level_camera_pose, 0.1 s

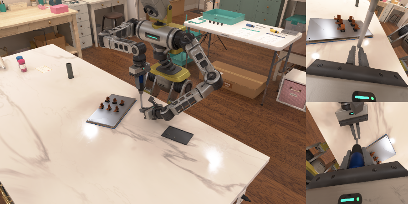R -69 706 1256, 2 100 -1, -71 0 -70, 31. L -61 862 1246, -63 36 68, 73 0 68, 11. Base. Camera 1683, 0 54 84, 100 0 0
R483676564502600499429500430031 L485715561437536568573500568011 B500500500

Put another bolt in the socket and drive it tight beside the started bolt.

R483676564502600499429500430000
